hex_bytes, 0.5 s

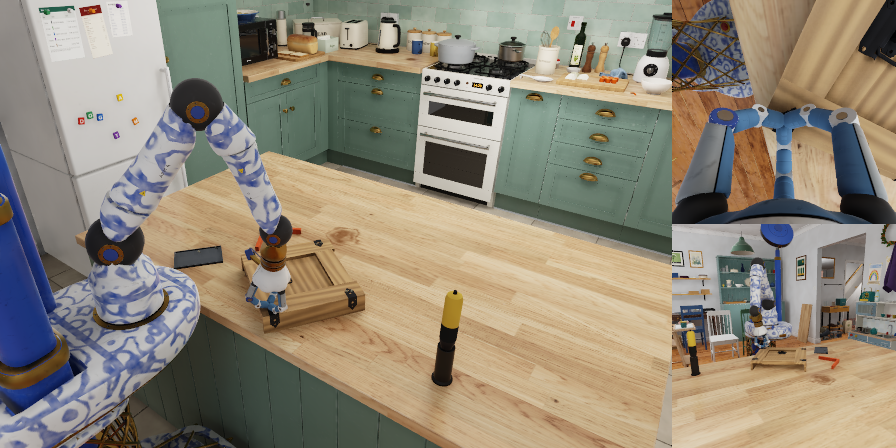R -173 805 1002, -15 98 14, 96 10 27, 0, tips 0 -8 132, 7 4 131, -7 4 133. Base. Camera 868, 0 49 87, 100 0 0

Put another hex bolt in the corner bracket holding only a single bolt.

8007FA810800800800FFF800800800800800800800800800800800800
